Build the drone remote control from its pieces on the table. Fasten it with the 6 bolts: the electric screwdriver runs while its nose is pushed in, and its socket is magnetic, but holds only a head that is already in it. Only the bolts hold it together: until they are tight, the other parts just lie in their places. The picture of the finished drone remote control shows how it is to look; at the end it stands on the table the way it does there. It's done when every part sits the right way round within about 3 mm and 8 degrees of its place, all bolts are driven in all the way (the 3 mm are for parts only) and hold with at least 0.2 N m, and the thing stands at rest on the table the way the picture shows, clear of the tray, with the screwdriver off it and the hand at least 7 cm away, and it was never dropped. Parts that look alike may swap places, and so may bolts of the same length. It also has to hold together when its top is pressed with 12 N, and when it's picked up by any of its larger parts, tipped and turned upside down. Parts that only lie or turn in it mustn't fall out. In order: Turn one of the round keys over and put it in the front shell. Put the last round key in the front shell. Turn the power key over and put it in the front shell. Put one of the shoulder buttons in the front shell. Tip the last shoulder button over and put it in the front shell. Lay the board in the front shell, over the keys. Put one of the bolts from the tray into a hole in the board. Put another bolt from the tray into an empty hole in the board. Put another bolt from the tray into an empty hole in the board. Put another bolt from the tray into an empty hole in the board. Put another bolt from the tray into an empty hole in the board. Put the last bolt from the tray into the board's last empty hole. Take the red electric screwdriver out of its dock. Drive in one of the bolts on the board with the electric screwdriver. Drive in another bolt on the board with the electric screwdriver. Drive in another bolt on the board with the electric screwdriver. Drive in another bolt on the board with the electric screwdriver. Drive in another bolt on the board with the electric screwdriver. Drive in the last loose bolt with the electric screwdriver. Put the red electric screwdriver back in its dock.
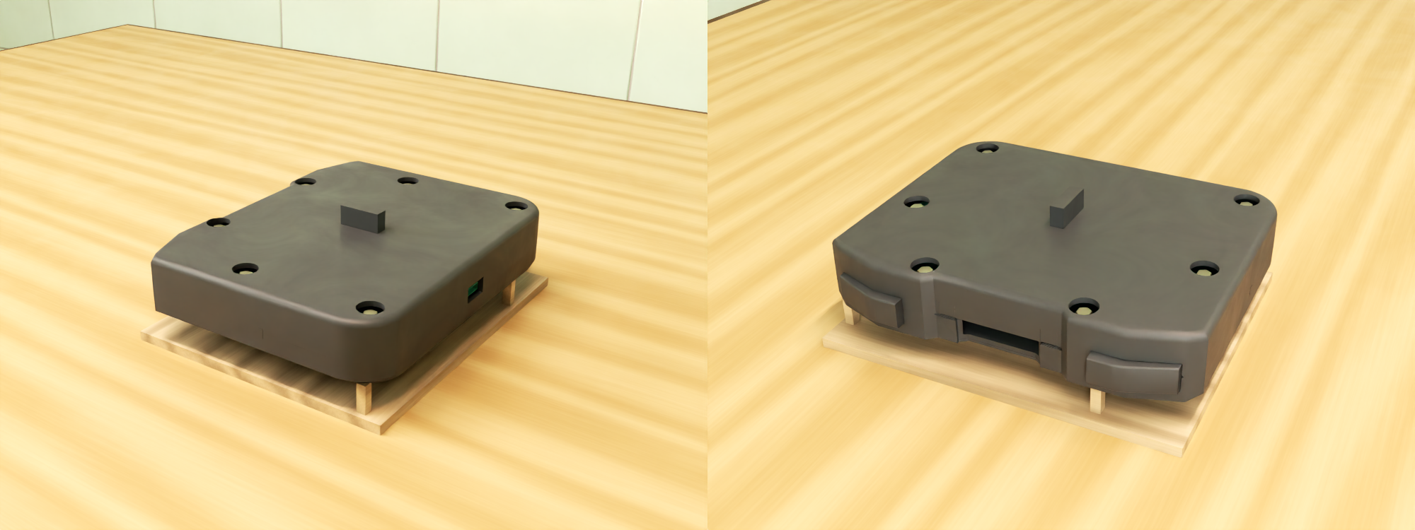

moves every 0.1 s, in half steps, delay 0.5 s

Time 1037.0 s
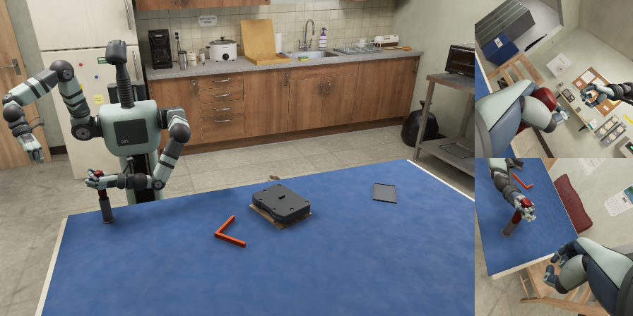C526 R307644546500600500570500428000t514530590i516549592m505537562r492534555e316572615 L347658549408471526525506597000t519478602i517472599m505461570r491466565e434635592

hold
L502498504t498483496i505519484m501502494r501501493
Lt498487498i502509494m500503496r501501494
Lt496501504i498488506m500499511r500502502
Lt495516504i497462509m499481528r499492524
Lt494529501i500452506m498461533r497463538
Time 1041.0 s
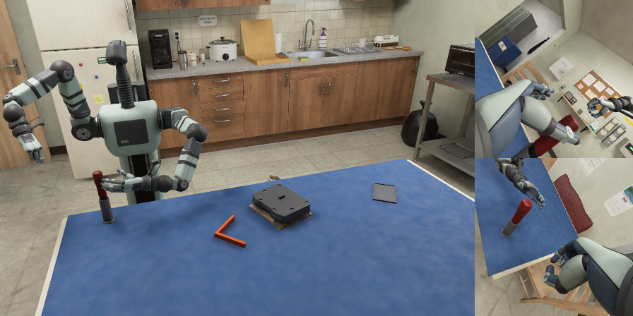C526 R307644546500600500570500428000t514530590i516549592m505537562r492534555e316572615 L374658541408471526525505597081t513511603i518413605m503410605r489410602e451639598

done
